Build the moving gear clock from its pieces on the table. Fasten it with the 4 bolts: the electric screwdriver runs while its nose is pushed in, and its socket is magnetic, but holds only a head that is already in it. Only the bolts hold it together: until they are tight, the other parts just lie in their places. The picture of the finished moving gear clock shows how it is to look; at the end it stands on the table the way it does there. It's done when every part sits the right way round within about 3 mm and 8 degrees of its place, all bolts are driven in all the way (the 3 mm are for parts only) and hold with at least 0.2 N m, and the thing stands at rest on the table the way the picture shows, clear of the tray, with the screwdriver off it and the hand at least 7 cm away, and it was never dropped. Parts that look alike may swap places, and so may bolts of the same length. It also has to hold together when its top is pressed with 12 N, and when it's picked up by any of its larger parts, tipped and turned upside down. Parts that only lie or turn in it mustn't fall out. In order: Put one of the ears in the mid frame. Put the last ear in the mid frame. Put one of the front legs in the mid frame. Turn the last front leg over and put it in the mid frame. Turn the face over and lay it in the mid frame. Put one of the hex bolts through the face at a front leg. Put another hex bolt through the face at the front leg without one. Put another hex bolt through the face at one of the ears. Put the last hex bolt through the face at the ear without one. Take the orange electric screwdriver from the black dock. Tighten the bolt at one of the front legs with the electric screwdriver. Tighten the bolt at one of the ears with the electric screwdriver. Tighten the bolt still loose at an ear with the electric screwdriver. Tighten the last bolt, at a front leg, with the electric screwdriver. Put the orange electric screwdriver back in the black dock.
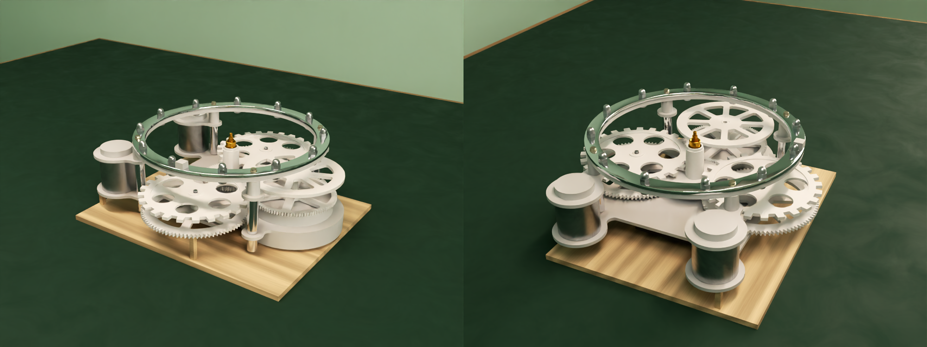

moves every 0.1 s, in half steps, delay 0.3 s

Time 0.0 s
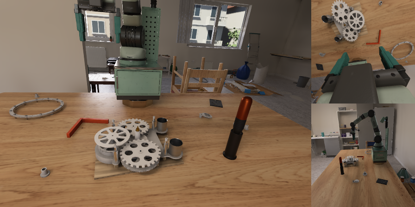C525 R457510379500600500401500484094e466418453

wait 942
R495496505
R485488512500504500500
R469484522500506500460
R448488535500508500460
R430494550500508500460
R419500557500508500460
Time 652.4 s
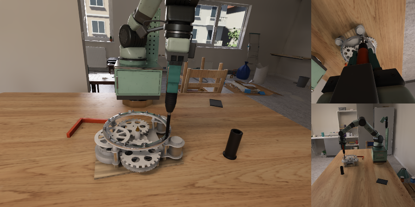C525 R513537352500600500500500400033e508442425

hold
hold
hold
hold
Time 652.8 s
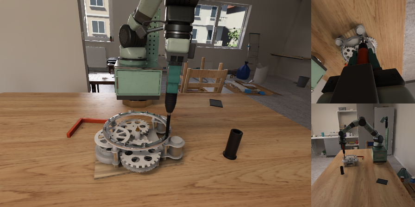C525 R513537352500600501500501400032e508442425

hold
hold
hold
hold
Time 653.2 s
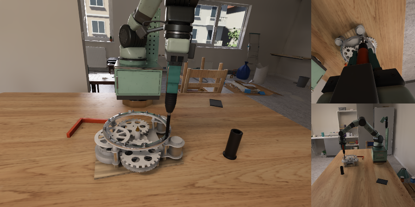C525 R513537352500600500501500400033e508442425

hold
R502508500
hold
hold
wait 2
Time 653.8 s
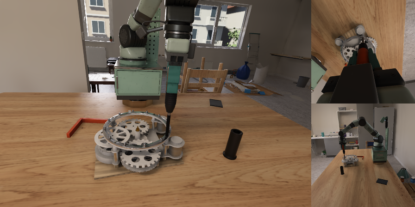C525 R513537352500600500500500400033e508442425

hold
hold
hold
hold
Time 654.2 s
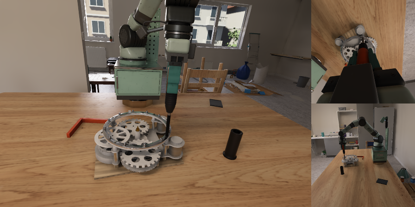C525 R513537352500600501500501400033e508442425

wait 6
R502504500
R502490500
R502474500
R508462501
R516454502e504490518
R537456507
R560462512
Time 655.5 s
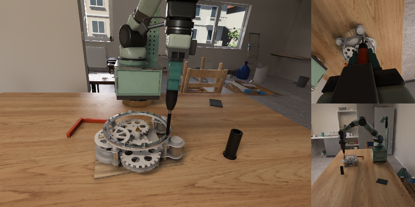C525 R514534352500600500500500400033e508441426

R579472516
R591480518
R597488517
R599490517
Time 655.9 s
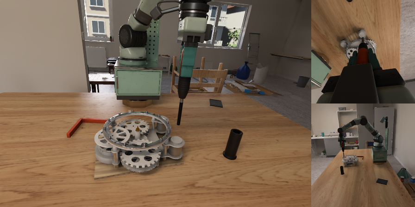C525 R523525354500600500500500400033e510440430

R599496519e543528508
R602502523
R598508521
R595510518
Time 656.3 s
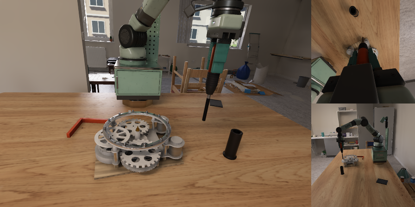C525 R544523358500600500500500400033e517443432

R583516515
R568524513
R552528511
R531528506
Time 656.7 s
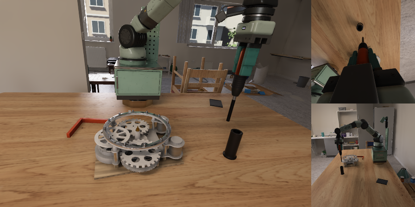C525 R565525362500600500500500400033e526451433

R517524504
R504518501
R500510500
hold
